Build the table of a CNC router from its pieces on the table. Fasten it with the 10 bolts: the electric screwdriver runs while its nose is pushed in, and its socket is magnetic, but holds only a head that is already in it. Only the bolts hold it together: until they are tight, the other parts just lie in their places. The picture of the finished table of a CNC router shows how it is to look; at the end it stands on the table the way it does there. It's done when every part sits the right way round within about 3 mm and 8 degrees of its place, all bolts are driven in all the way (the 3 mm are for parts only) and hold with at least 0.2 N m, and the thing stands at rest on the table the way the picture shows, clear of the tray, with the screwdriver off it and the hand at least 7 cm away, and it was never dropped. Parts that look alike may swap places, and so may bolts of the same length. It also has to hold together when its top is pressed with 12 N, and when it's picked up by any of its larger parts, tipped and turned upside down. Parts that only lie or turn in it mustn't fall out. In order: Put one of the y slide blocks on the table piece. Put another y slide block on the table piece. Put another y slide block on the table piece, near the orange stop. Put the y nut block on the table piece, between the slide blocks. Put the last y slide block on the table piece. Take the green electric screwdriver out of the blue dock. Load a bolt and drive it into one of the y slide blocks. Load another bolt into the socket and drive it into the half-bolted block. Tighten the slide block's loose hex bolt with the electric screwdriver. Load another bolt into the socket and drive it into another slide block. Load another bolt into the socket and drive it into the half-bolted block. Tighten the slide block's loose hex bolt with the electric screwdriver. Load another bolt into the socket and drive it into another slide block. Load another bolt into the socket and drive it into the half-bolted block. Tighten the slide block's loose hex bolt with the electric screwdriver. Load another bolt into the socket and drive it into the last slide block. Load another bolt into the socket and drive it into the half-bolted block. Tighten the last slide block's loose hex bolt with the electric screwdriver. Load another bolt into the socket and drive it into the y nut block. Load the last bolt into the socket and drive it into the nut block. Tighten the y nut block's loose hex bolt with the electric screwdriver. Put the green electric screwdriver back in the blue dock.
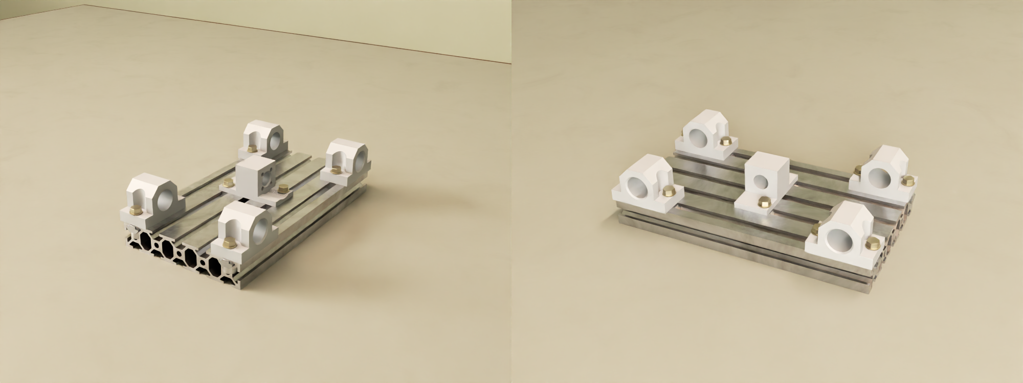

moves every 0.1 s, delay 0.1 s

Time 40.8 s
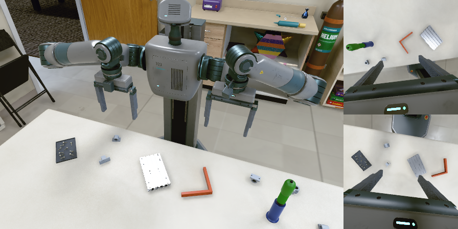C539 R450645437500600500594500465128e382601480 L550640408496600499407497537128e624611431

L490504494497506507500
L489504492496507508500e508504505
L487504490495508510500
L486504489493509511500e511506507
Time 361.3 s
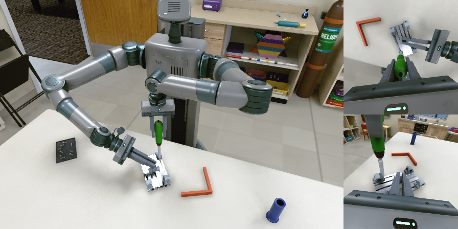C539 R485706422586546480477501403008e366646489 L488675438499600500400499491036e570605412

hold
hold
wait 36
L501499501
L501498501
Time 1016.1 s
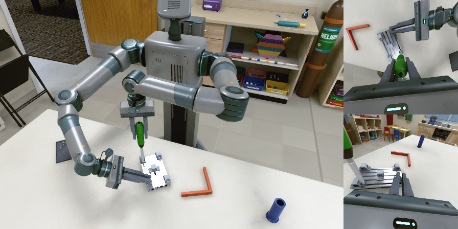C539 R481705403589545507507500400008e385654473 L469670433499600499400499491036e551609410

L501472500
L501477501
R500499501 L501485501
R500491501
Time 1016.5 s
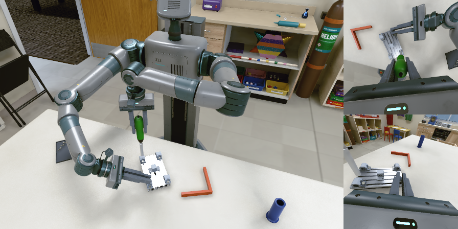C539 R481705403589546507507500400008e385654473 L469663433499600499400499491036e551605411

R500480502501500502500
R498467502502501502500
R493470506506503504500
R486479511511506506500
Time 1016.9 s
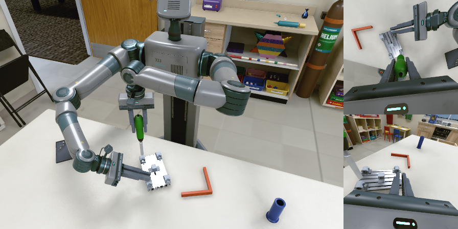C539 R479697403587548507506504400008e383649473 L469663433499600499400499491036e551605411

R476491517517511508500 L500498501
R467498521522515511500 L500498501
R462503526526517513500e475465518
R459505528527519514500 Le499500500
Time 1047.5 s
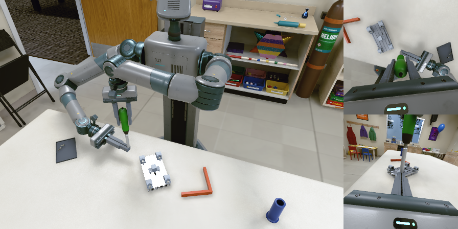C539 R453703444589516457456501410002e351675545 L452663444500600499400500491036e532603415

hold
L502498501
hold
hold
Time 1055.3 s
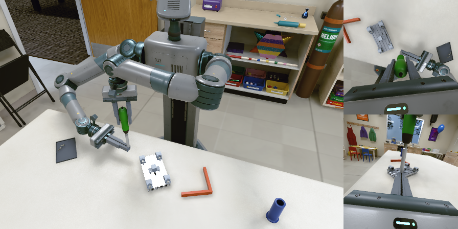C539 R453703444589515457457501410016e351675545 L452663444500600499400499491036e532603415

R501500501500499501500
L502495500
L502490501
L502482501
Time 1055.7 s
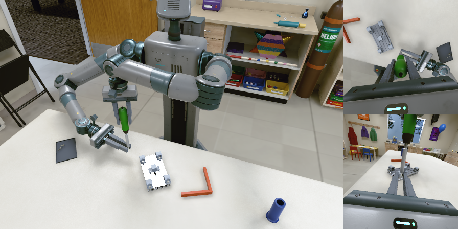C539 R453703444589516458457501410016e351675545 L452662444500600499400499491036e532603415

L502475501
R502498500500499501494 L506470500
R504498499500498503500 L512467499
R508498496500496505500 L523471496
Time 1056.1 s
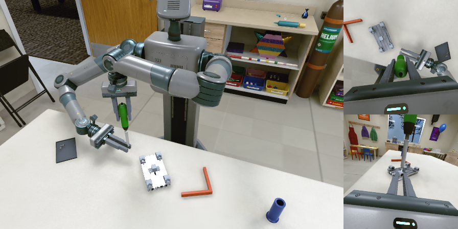C539 R453703444590516459458500409009e351674544 L453655444500600499400499491036e533598416

R513499493500493508500 L536479493
R519499489500488512500 L540488491
R525499485500484516500 L536494492
R530499482501479518500 L525500495
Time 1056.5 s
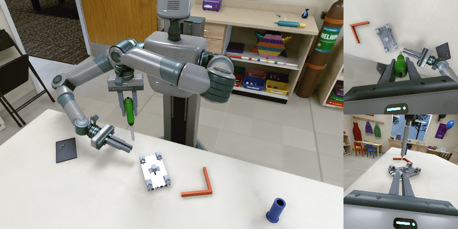C539 R458703441591526469469496405009e351670532 L464649441499600499400499491036e544597415

R533498480501474519500 L514507498
R535498478501469518500 L507519499
R536496478501466516500e545476403 L504532499e503519494
R537495478502465513500 L503541499
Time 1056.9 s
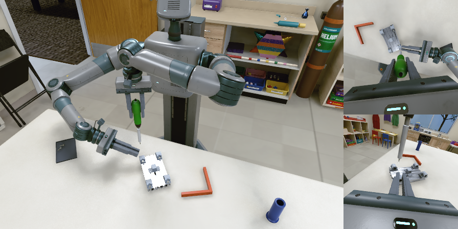C539 R467702435591541493496494400009e360662505 L467653441499600499400499491036e547600413

R536493478503465509500 L502543500
R534492480503468505500 L501538501
R530492482503471502500 L501530502
R524494486503476500500 L500519502
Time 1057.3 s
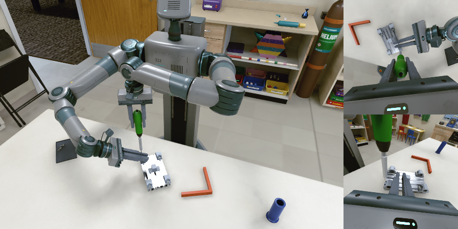C539 R479701427581549531537498407009e380658478 L467667440500600499400499491036e547607411

R519496489503482499500 L500509502
R513503494502488499500
R508513497
R504518500500497500500
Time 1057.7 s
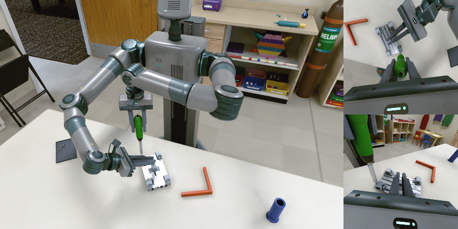C539 R484701424575547546552500414009e394659468 L467670440499600499400499491036e547609411

R502517501
R501512501
hold
R501502501500500500500
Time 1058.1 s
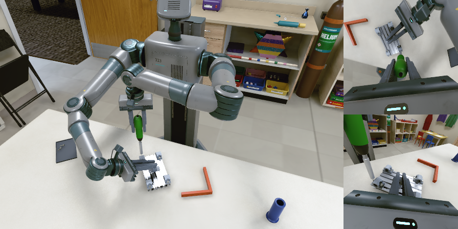C539 R484706424575547547553500415009e396661468 L467670440499600499400499491036e547609411

R500502501
hold
hold
hold
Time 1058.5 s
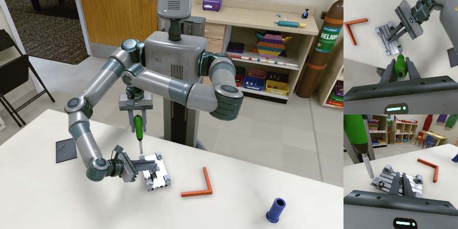C539 R484706424575546547553500415009e397661468 L467670440499600499400499491036e547609411

hold
hold
hold
hold
hold
R500503501
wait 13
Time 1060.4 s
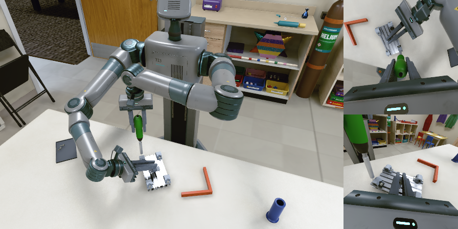C539 R484706424575546547553500415009e397662468 L467670440499600499400499491036e547609411

hold
hold
hold
hold
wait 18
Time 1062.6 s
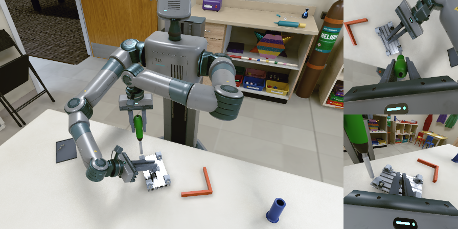C539 R484706424575546547553500415009e397662468 L467670440499600499400499491036e547609411

hold
hold
hold
hold
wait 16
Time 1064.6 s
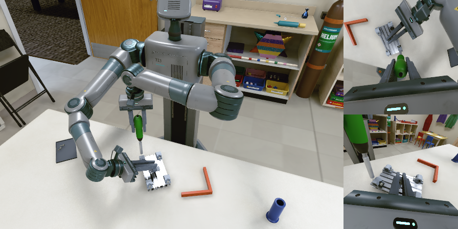C539 R484706424575546547553500415009e397662468 L467670440499600499400499491036e547609411

hold
hold
hold
hold
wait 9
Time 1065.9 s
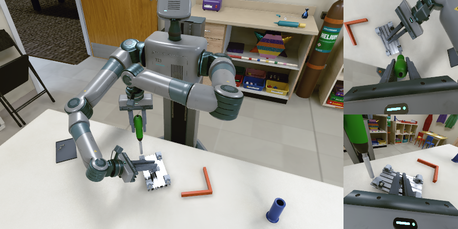C539 R484706424575546547553500415009e397662468 L467670440499600499400499491036e547609411

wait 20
L500499501
hold
L499499502
L499500502
L499502501
L500504501
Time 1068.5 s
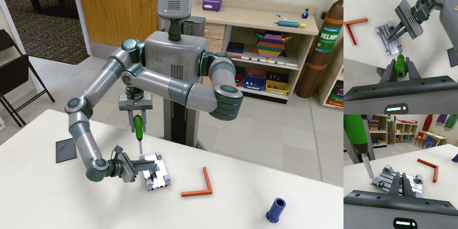C539 R484706424575546547553500415009e397662468 L467671441499600499400499491036e546610411

L500505500
L501505500
L501505500
hold
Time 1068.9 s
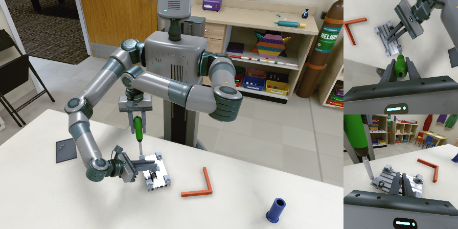C539 R484706424575546547553500415009e397662468 L467673440499600499400499491036e546611410

hold
hold
hold
hold
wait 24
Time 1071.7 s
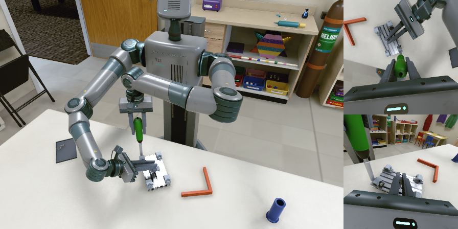C539 R484706424575546547553500415009e397662468 L467673440499600499400499491036e546611410

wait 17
L500499501
L499500500
L499502500
L500503501
L500504501
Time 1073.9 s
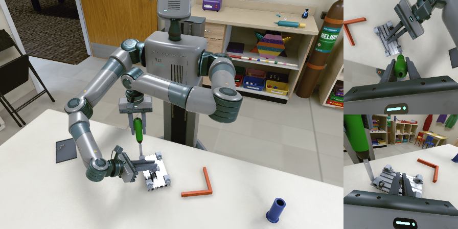C539 R484706424575546547553500415009e397662468 L466674440499600499400499491036e546612410

hold
R501504501 L500504501
L500504501
hold
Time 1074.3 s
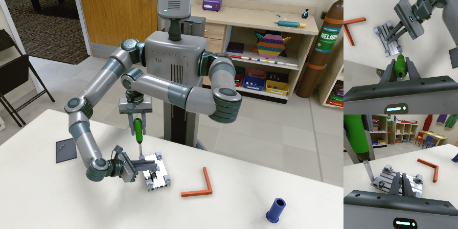C539 R484706424575546547553500415009e397662468 L466675440499600499400499491036e546612410

R500504501 L500504501
hold
L501504501
hold
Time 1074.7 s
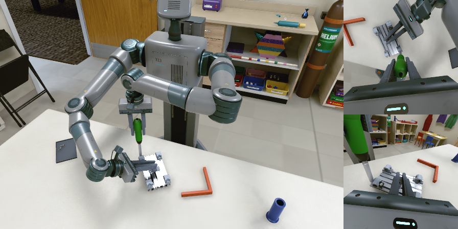C539 R485706423575546547553500415009e397662467 L466675440498600499400498491036e546612410

hold
L502505500
hold
hold
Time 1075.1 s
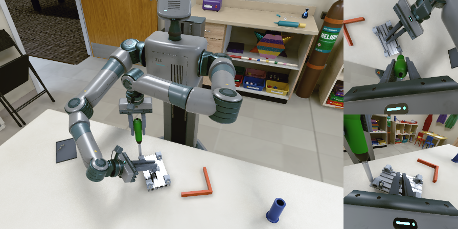C539 R485706423575546547553500415009e397662467 L466675440498600499400498491036e546613410

hold
hold
hold
hold
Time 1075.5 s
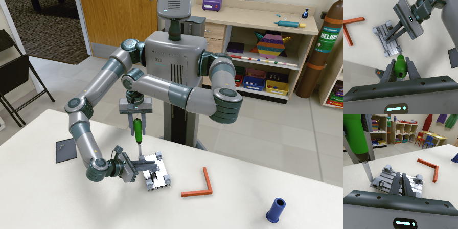C539 R485706424575546547553500415009e397662467 L466675440498600499400498491036e546613410

hold
hold
hold
hold
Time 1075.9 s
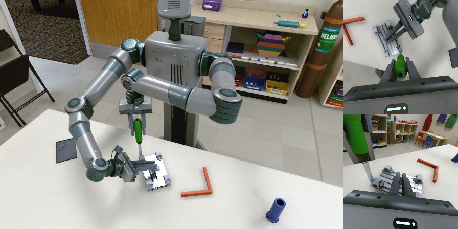C539 R485706423575546547553500415009e397662467 L466675440499600499400499491036e546613410

hold
hold
R500503502
hold
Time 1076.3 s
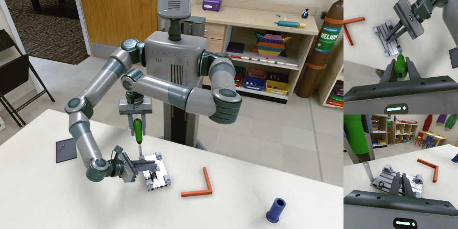C539 R485706423575546547553500415009e397662468 L466675440498600499400498491036e546613410

R500504501
L502504501
hold
L501503500
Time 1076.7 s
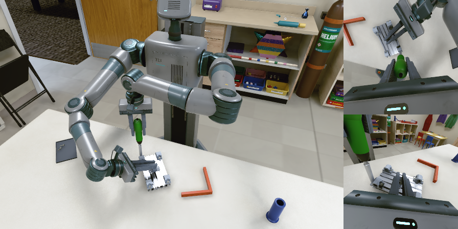C539 R484706424575546547553500415009e397662468 L466676440499600499400499491036e546613410

hold
hold
L501503501
hold
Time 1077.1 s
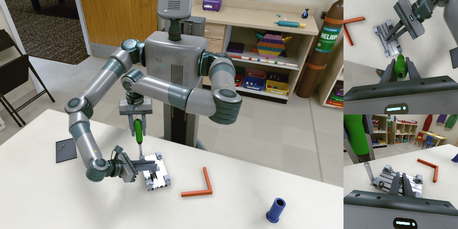C539 R484706423575546547553500415009e397662468 L466676440499600500400499491036e546613410

hold
hold
hold
hold
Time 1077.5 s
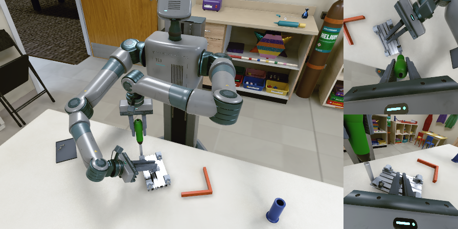C539 R485706423575546547553500415009e397662467 L467676440501600500401501490036e545613410

R500503502
L501503500
L501503500
R500504501
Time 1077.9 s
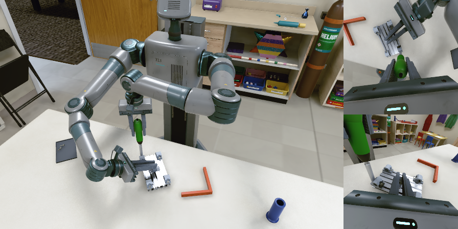C539 R484706424575546547553500415009e397662468 L467676440501600499400500491036e545613410

hold
L500503500
hold
hold
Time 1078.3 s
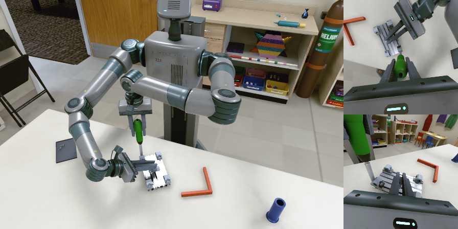C539 R484706424575546547553500415009e397662468 L467676440500600500400500491036e546613410

hold
L499504500
L500504500
hold
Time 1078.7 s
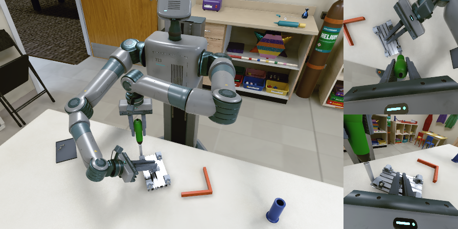C539 R485706424575546547553500415009e397662468 L466676440500600500400500491036e546613410

L500505500
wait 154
L501503500
L501500500
L500498501
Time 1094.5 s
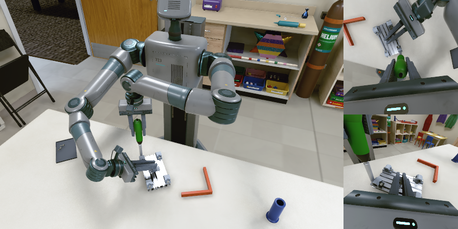C539 R484706424575546547553500415009e397662468 L466676440500600500400500491036e546613410

L500496501
L500497501
L500497501
L500496501
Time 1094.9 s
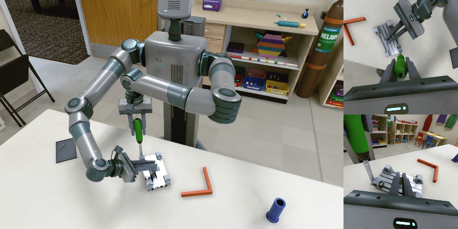C539 R484706423575546547553500415009e397662468 L466675440500600499400500491036e546613410

L500495501
L500494501e501495501
L500494501
R500503502 L501494501
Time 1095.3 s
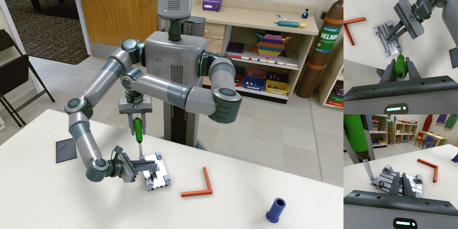C539 R484706424575546547553500415009e397662468 L466674441499600499400499491036e546611410

L501495501
L501494500
R500504501 L501494500
L501493500
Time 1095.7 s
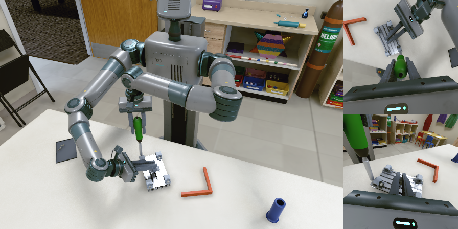C539 R484706424575546547553500415009e397662468 L467672440499600499400499491036e546610411

L500493501
L500493501
L500493501
hold
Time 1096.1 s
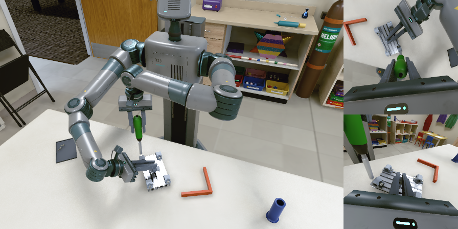C539 R484706424575546547553500415009e397662468 L466670440499600499400499491036e546609411

hold
hold
hold
hold
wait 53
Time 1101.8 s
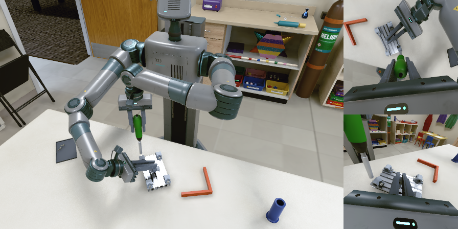C539 R484706424575546547553500415009e397662468 L466670440499600499400499491036e546609411

hold
hold
hold
hold
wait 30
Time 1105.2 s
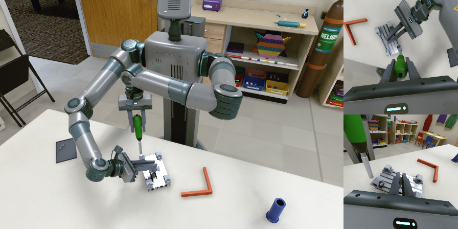C539 R484706424575546547553500415009e397662468 L466670440499600499400499491036e546609411

hold
hold
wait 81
L501500500
L501502500
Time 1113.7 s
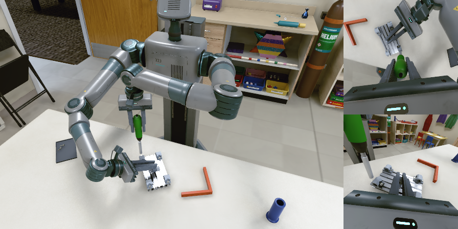C539 R484706424575546547553500415009e397662468 L467670440499600499400499491036e546609411

L501504500
L501505500
L501505500
L501505500
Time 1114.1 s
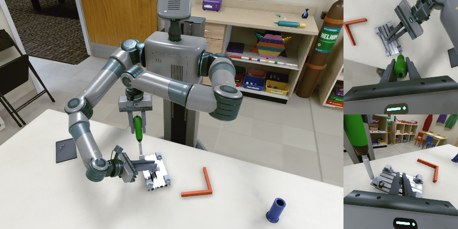C539 R484706424575546547553500415009e397662468 L467672440499600499400499491036e546610411

L500505500
L500505500
L500504500
L500504500
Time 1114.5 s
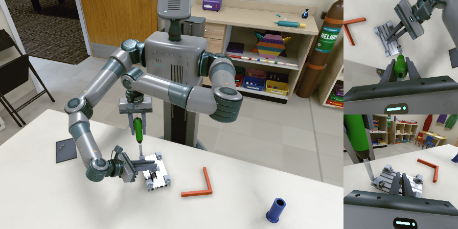C539 R484706424575546547553500415009e397662468 L467674440499600500400499491036e546612410

L500504500
L501504500
L501503500
L501504500
